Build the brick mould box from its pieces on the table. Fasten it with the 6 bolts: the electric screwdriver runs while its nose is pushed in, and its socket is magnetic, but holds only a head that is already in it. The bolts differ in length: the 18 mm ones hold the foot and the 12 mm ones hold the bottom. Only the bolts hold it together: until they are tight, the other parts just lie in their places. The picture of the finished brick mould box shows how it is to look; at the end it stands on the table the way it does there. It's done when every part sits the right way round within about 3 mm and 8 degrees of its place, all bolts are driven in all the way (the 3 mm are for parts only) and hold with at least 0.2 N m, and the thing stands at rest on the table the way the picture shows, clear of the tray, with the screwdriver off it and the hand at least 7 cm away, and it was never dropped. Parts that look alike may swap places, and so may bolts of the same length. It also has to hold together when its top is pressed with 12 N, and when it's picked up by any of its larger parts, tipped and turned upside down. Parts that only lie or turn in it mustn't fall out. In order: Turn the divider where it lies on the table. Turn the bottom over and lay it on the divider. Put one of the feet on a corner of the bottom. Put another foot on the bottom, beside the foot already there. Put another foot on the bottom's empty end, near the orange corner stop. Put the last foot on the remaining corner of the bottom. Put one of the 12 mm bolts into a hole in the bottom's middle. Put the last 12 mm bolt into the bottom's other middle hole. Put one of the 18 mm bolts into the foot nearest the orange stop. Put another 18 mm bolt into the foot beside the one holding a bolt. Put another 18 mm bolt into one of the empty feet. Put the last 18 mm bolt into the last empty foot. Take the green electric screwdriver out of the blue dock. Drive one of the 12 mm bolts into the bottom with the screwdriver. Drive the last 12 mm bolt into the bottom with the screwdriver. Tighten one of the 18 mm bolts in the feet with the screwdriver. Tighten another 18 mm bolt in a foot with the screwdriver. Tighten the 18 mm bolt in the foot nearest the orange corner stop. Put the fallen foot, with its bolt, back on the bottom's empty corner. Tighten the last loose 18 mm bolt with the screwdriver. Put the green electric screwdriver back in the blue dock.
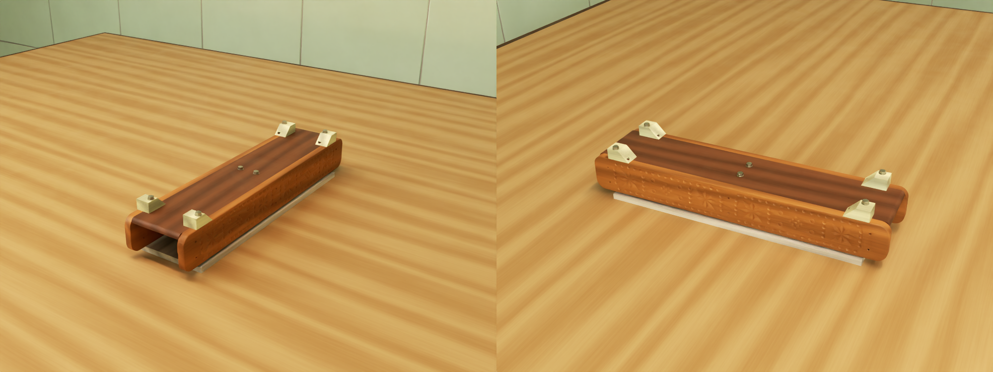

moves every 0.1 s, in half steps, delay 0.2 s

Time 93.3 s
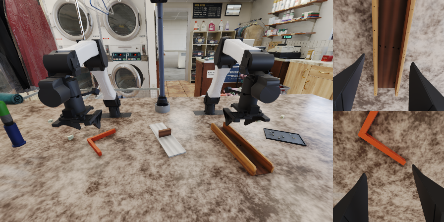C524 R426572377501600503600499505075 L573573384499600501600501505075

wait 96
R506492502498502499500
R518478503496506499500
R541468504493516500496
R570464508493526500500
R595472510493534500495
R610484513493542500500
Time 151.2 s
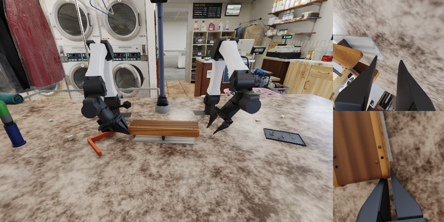C524 R461590394548588496489501401007 L551588397434574487563546437036

R509504497
hold
hold
R510494500
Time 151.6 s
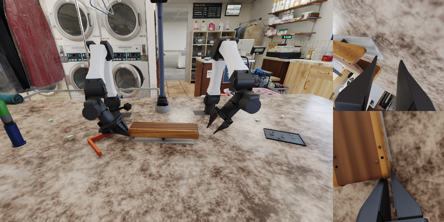C524 R460592393547588495489500401007 L551588397434574487563546437036

R510494500
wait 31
R511492498
R513490492496498495500
R514492488495498497500
R513500492498498496500
R512506496
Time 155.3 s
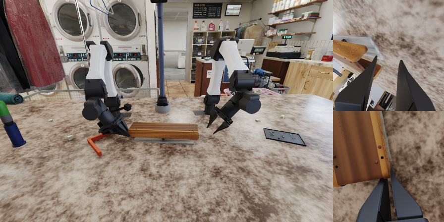C524 R460593393546589495490500401007 L551588397434574487563546437036

R512504496
R515502496
R514502498
R513502499501500491500
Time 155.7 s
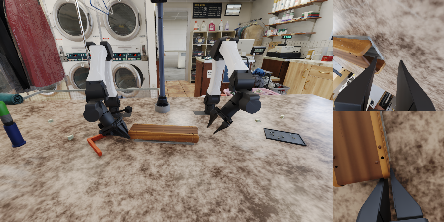C524 R460595393545589495490499400007 L551588397434574487563546437036

R513500499
hold
hold
hold
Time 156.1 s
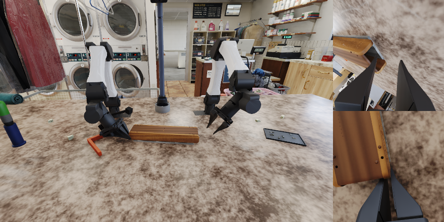C524 R461596393546589495490500400007 L551588397434574487563546437036

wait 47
R508498499
R502504501501500498500
R498508503502500501517
R498510503503500502500
hold
hold
R496500502
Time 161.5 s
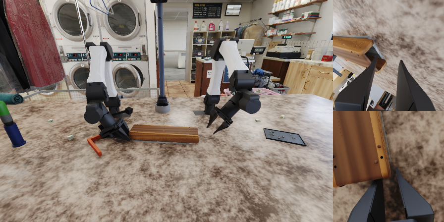C524 R461596393546589496490500400024 L551588397434574487563546437036

R491482499498500499500
R483458496497500498500
R473430493494500498500
R464420492491498499500
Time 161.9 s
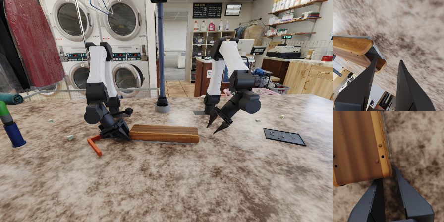C524 R460596394546589497490502401024 L551588397434574487563546437036

R450440492488488506500
R432470489487476515504
R411488487480460525500
R393494486477448530507
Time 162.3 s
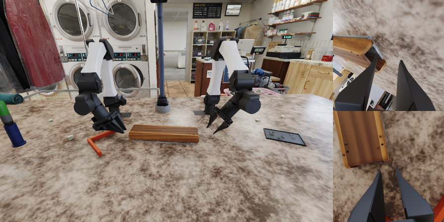C524 R453586393545589495492498400024 L551588397434574487563546437036

R382500491477440533500
R379502496482438533504
R377504505489440534500
R377502512493440531503
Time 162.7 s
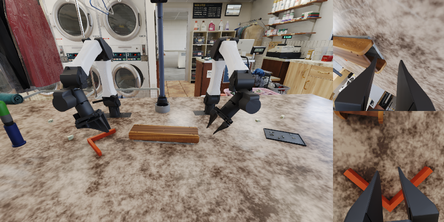C524 R432584391528596492530484406035 L551588397434574487563546437036

R377502519499442529500
R381502524502444526500
R391500527505450521500
R401498526507454517500
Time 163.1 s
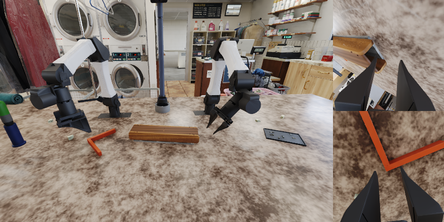C524 R412584393513599494562488423038 L551588397434574487563546437036

R415500521509462516500
R427504517508468513505
R444506510506478509500
R461508504504486505500
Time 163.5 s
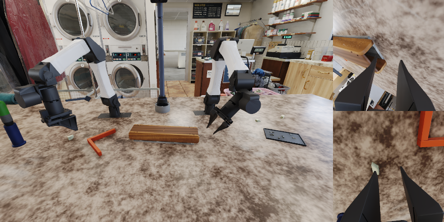C524 R392584397500600500585500447038 L551588397434574487563546437036

R477506501502492504497
hold
hold
hold
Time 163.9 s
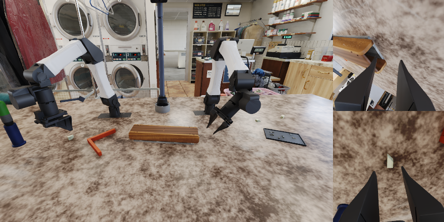C524 R387585399497600502589503454040 L551588397434574487563546437036

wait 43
R492502497499500502500
R491502499494506505500
R490504500486512512505
R487508501477518518500
R486510500471524521500
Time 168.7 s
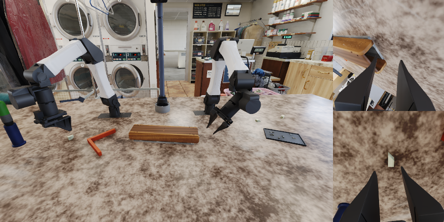C524 R386586398494600499587504452042 L551588397434574487563546437036

R485510497469524520500
R487510498473522518500
R490510498478518514500
R491510499485514511500
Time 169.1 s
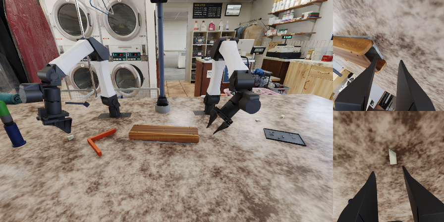C524 R384588398483597484581504441045 L551588397434574487563546437036

R494506498490510508503
R494502501
R496500502496504502496
hold
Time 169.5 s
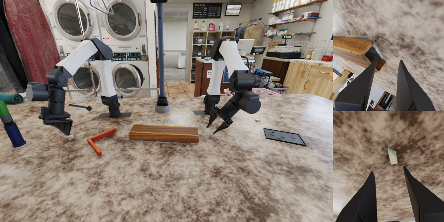C524 R383590397477595477576503435048 L551588397434574487563546437036

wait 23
R498506499500502500500
R503516500503500500500
R502526501
R498534506
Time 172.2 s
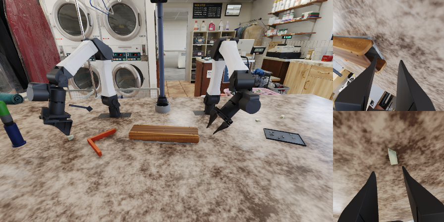C524 R384591397477595477576503436044 L551588397434574487563546437036

R497530508
R499520509502500497500
R494506508501500498500
R493494510500500500500
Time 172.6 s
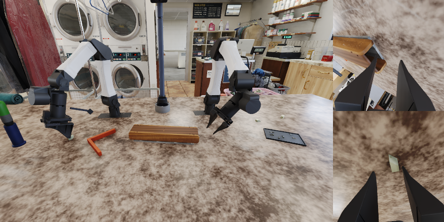C524 R383594398477595478576503435044 L551588397434574487563546437036

R491488509499500502500
R488482506
R487482505
R487484505
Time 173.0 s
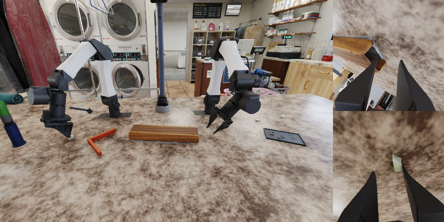C524 R382594399477595478576503435044 L551588397434574487563546437036

R487484505496498502500
R484484506
R488486504
hold
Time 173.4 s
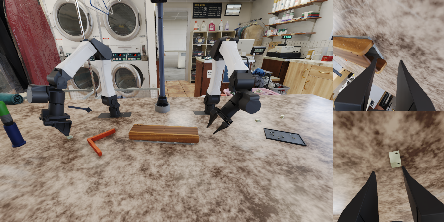C524 R380593400477595478576504435044 L551588397434574487563546437036

hold
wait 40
R505494496492498504494
R517498493485500511500
R527502492477500518500
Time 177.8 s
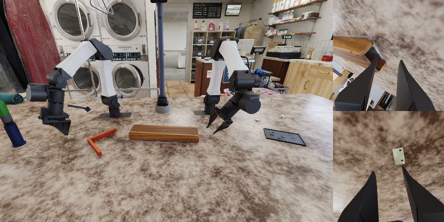C524 R379592401476595478576504435044 L551588397434574487563546437036

R536504491476500520500
R526508494481500516494
R511520498491500509500
R503526502499502504496
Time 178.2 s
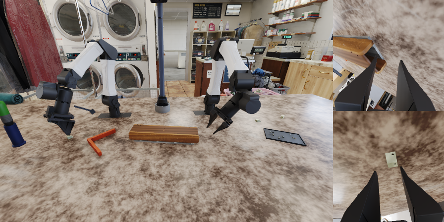C524 R383592399468589467576503435038 L551588397434574487563546437036

R500522503502502501500
R499518502
hold
R502510504
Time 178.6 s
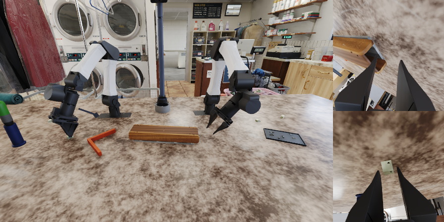C524 R384595399465586463576504435028 L551588397434574487563546437036

hold
R499508504500502500472
hold
hold
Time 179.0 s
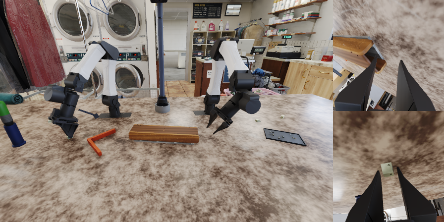C524 R384596399465586464576504435027 L551588397434574487563546437036

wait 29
R502504504
R505490496500498500500 L511492495500494497500
R508470489497492500500 L524476490499486494500
R528452473497482500500 L551466487502476490500
R554442457496470502500 L577462483508464486500
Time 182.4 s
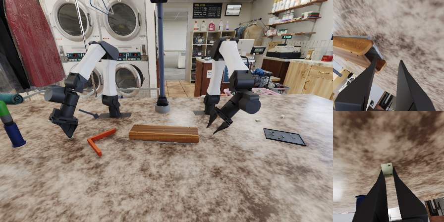C524 R385596399465586464576504436015 L552588397434574487564546438036

R582450450497458500500 L598470488513452482500
R598466454501450498500 L609480498518446481504
R609476459504446498500 L614492511523442482500
R613480460501444498500 L618498519527440482500
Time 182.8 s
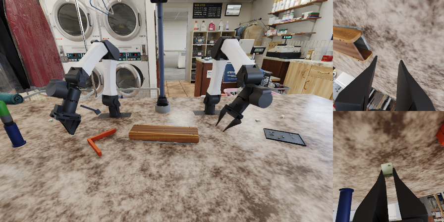C524 R396588392473586457588503452015 L566584395446581478581543459038

R616484464501444498500 L618502531529438483500
R617486469503446500500 L617502538527436485500
R620486471503446500500 L617502550527436485500
R619484473503448500500 L612500556526436487500
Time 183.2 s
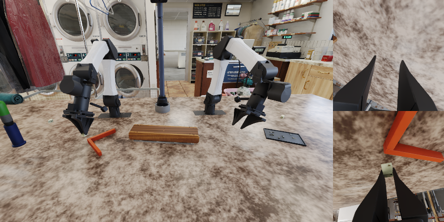C524 R417585385490587451599503485015 L588584399465590474593536500040

R617484479503448500500 L603498562526438487500
R616486488503450500500 L597498567525436488500
R618488495503450500500 L589498575527436489500
R620490499503450500500 L582500582527436489500
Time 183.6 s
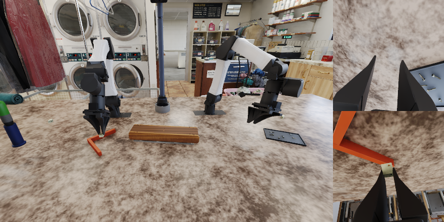C524 R436583381505587451599502514015 L606584409481596478589526537040

R623490498503450500500 L571500584524440490500
R624490501503452500500 L562500580523446492500
R622490507502452501500 L552502568519454494500
R622490514500452500500 L544502560516460494500
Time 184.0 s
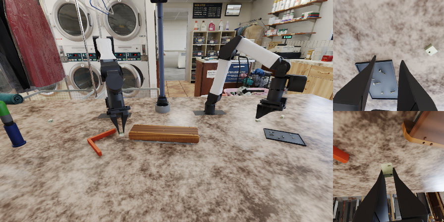C524 R461580380522588457588502547015 L623584425497600490564509576040

R622492521501452498500 L530504548512470496500
R621492529503452500500 L518510537508478499500
R622494531502452501500 L510512524507486500500
R622494531502452501500
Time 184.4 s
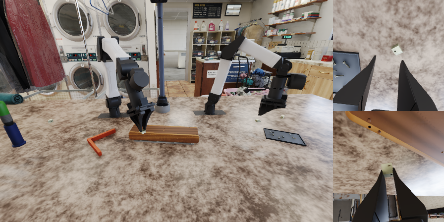C524 R481578382533587464573501568015 L630584435502600499547500588040

R621496533502454501500
R622498539502454501500
R616502544502456501500
R606504547502456501500
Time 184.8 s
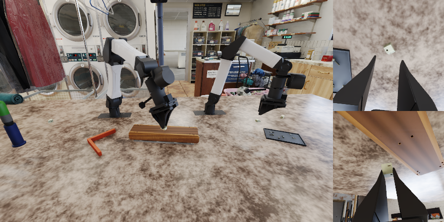C524 R506576388543587476547502588015 L631585437503600501543498590040

R590508546502460501500
R573514541503466500500
R559516534501474498500
R548516526501480498500
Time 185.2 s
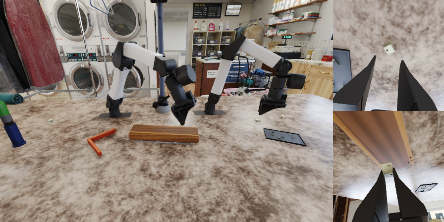C524 R523576395547587486525502597015 L631585437503600501543498590040

R532520520500486500500
R518528520503490502500
R510528517503492502500
R506526512
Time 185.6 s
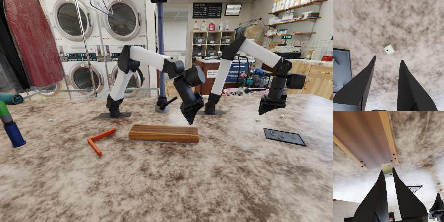C524 R531578400549587492513502599015 L631585437503600501543498590040

R504524508502494501500
hold
hold
hold
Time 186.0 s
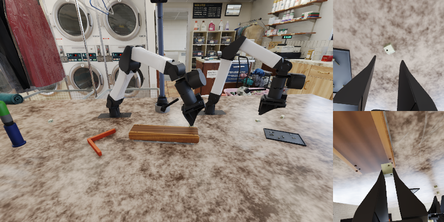C524 R532581401549587494511501599015 L631585437503600501543498590040

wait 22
R504516508502496501500
R506518509500494500500
R508522510
R504522508
R503518507
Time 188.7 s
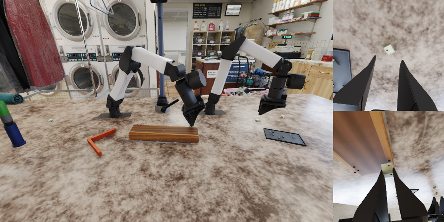C524 R533582401549587494510502600015 L631585437503600501543498590040

R504518505
R503520507
R503518507
R500522507
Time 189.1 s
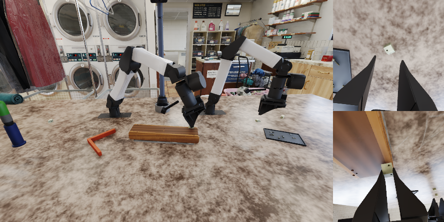C524 R533583402550587494509502600015 L631585437503600501543498590040

R497528508504496505500
R494532508
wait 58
R494530508504498505515 L499508504502496501500
R495524507502498504513 L498512503500488503500
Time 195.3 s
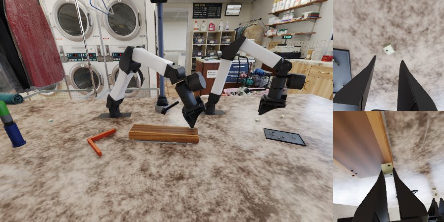C524 R533584402550586494509502600015 L631585437503600501543498590040

R498514503502498501500 L497516505500478503503
R502492501501500498500 L495522504500464503500
R502470504500498497500 L496526502499452502493
R502458501 L498528503498444503500
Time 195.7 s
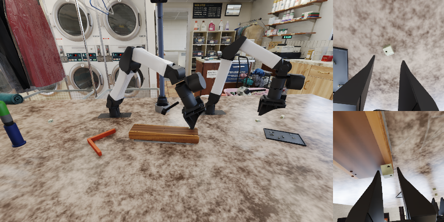C524 R533584401550586494509502600028 L631586437502600501531498595043

R498448499499500494500 L500532503498442503496
R477446498501510496500 L502532501498448503500
R447448499503522500500 L500532500499456502500
R413450498507534500500 L502530501500466503500
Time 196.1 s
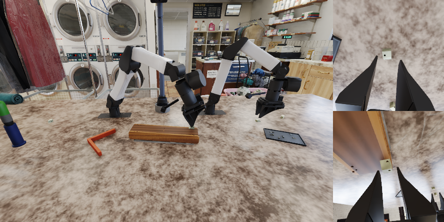C524 R532580401549587494510501600028 L631590438502600500501500600035

R391460499510542500504 L502530501500474503500
R380476504511546498500 L500526503500482503500
R375492511512548501500 L499524502499488502493
R376502514512548501500 L497520500499492502500
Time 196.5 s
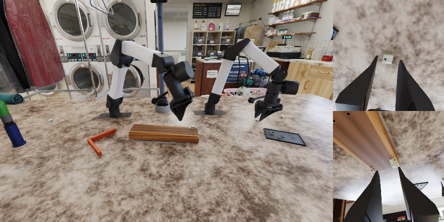C524 R517573401548587488531497595032 L632594438502600501481500598035

R379506513512546501500 L497518500500494503465
R380506511510544502500
R382504513510544502500
R380506514512542504500
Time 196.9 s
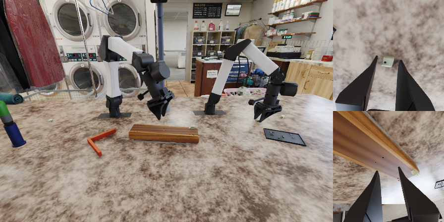C524 R494574403542589482557490581032 L632597438501600500477500597035

R377510519513542502504
R376510521513542502500
R379508523513544502500
R382508525514544500500
